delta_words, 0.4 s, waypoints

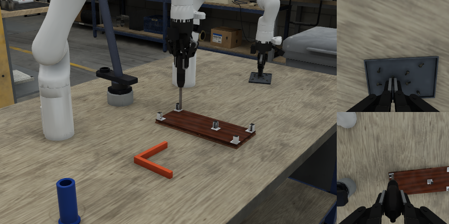R 47 374 1358, 1 100 1, 73 0 -68, 28. L 426 542 1802, -2 100 0, -31 0 -95, 2. Camera 571, 0 38 92, 100 -1 0

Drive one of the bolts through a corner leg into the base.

R up 1 tipaway 0 close 28 L up 5 close 2
